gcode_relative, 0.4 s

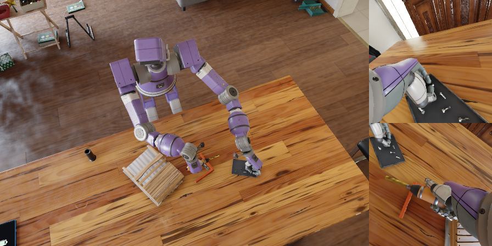R 538 36 839, -55 7 -83, 83 7 -55, 0, tips 66 96 79, 21 31 75, 5 28 62, -11 27 54. L 681 331 760, 13 -17 -98, -79 -61 0, 1, tips 18 -35 107, 18 -59 108, 7 -43 74, -10 -40 66. Base. Camera 1222 -160 2397, -52 12 -84, 34 94 -7

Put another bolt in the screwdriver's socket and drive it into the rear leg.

T2 G91 G1 X-0.1 Y0.7 Z-3.2 A0.1 B-0.2 C0.0 S0.3
